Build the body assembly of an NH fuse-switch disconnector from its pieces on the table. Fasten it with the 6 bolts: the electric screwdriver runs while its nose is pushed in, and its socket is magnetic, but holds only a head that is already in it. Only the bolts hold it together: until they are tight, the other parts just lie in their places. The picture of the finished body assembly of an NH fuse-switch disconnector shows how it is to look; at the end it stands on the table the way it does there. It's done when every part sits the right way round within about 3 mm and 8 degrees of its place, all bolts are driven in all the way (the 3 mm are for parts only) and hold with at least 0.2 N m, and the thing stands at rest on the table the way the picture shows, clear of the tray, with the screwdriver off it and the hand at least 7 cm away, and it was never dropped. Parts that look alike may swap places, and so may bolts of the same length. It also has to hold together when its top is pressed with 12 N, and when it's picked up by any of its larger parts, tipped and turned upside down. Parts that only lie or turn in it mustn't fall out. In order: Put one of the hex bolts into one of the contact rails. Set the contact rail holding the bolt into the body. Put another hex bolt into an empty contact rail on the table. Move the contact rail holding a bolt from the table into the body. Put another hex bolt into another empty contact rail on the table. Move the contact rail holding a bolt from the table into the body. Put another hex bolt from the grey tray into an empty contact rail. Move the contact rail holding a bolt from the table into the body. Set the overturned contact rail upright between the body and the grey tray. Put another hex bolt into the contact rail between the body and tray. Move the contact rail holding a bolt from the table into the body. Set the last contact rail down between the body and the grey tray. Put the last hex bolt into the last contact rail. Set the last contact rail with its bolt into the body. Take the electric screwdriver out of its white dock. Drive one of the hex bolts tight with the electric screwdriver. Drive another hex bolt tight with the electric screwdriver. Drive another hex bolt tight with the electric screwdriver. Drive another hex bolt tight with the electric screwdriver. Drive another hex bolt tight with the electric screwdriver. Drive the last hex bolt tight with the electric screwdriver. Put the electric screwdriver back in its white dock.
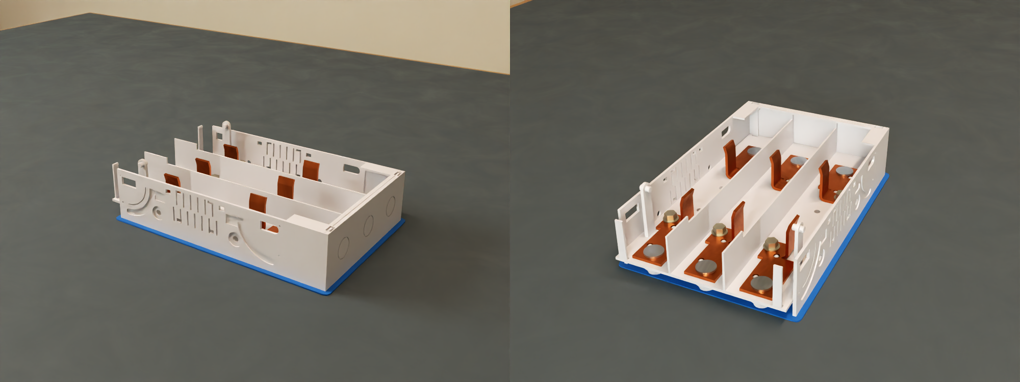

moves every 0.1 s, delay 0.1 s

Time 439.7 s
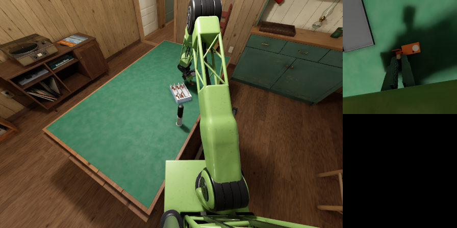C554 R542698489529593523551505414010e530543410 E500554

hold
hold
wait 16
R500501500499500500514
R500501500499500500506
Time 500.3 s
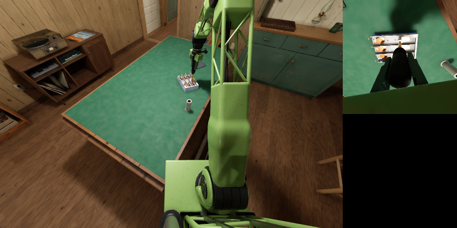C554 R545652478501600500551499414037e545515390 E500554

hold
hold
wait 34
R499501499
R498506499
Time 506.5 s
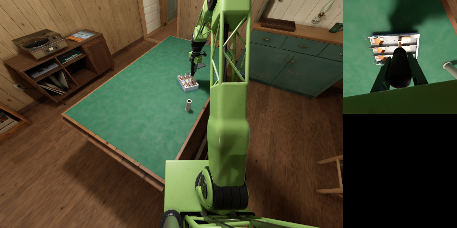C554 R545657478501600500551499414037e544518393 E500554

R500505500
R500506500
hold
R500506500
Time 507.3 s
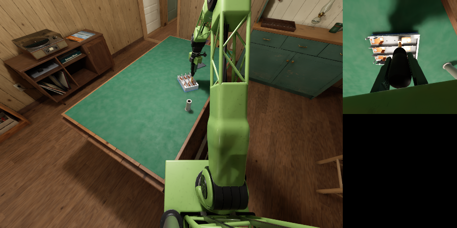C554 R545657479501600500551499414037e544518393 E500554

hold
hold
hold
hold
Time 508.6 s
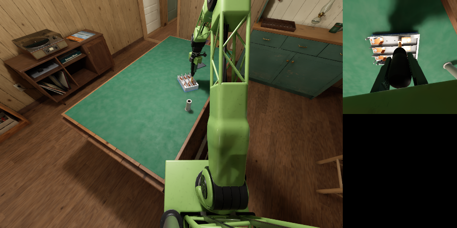C554 R545657479501600500551499414037e544518393 E500554

hold
hold
hold
R500504499
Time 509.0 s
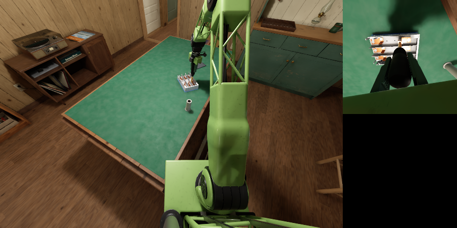C554 R545657479501600500551499414037e544518393 E500554

R500499499
R500493499
R500491499
R500486499
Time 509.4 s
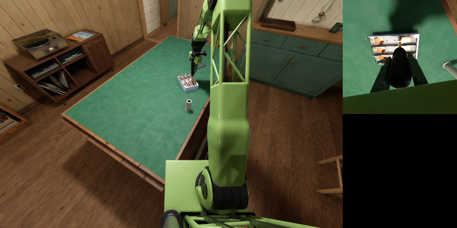C554 R545655478501600500551499414037e544516391 E500554

R501481499
R501482501
R501485502
R499490509
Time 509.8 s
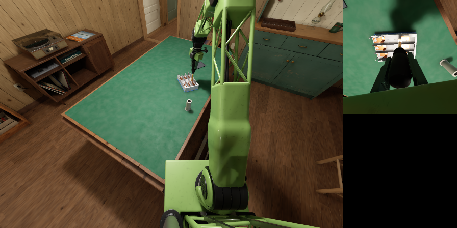C554 R545648478501600500551499414037e545513389 E500554

R498495517
R498498520
R498497520
R498497520
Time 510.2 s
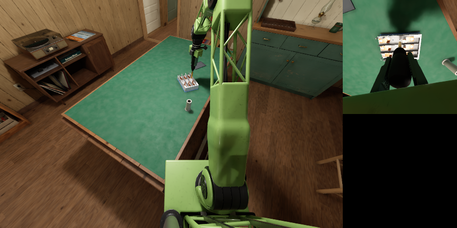C554 R544646486501600500551499414037e544518393 E500554

R498501521
R499502521
R498501521
R498503517
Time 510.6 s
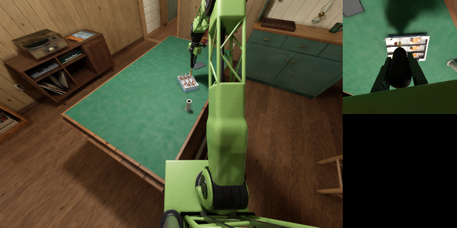C554 R544647496501600499551499414037e544524398 E500554

R498506509
R499509504
R500509501
R500506500
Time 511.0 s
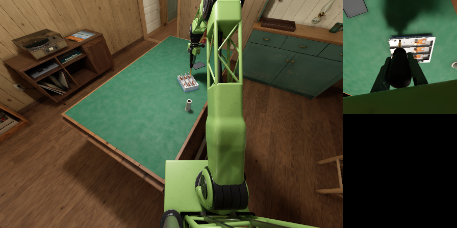C554 R543651499501600500551499414037e544528401 E500554

R500502500
hold
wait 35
R500502500
R501507500
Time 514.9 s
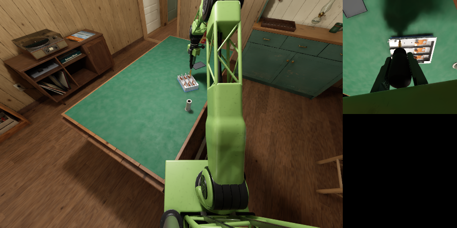C554 R543652499501600500551499414037e543528401 E500554

R502509501
R502509501
R501508500
R500507500
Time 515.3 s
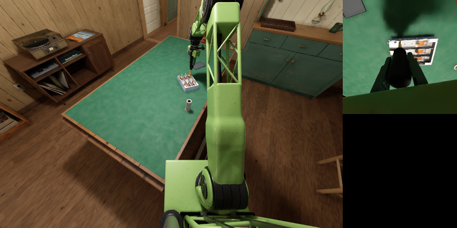C554 R544655499501600500551499414037e544530403 E500554

hold
R501505500
R500504500
R500506500
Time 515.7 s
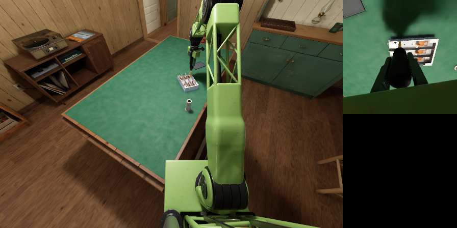C554 R544656499501600500551499414037e544530403 E500554

R500506500
hold
R500506500
hold
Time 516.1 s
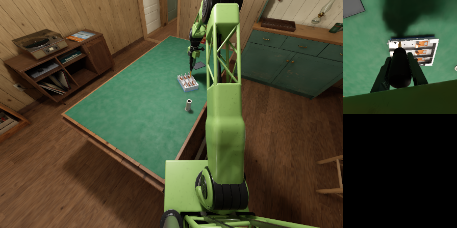C554 R544656499501600500551499414037e544531403 E500554

R500506500
hold
R500506500
R500506500
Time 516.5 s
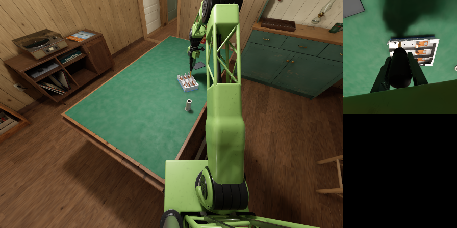C554 R544657499501600500551499414037e544531403 E500554

hold
hold
R500506500
hold
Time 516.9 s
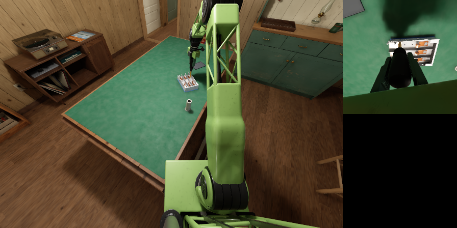C554 R544657499501600500551499414037e544531403 E500554

R500506500
hold
R500506500
R500506500
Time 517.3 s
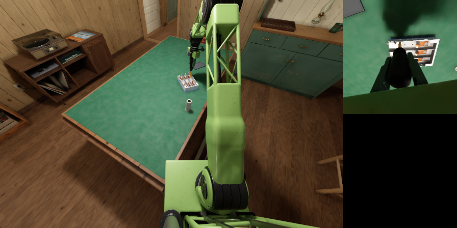C554 R544657499501600500551499414037e544531403 E500554

R500507500
hold
hold
hold
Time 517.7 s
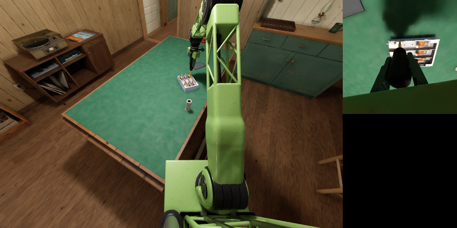C554 R544657499501600500551499414037e544531404 E500554

hold
R500506500
R500507500
hold
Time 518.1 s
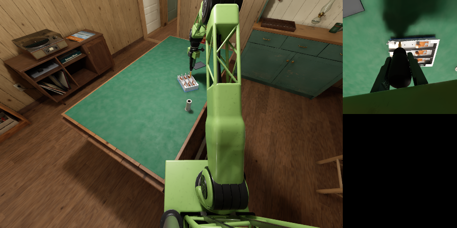C554 R544657499501600500551499414037e544531404 E500554

hold
hold
hold
hold
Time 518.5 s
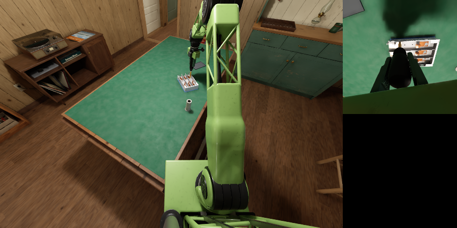C554 R544657499501600500551499414037e544531404 E500554

hold
hold
hold
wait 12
R500504500
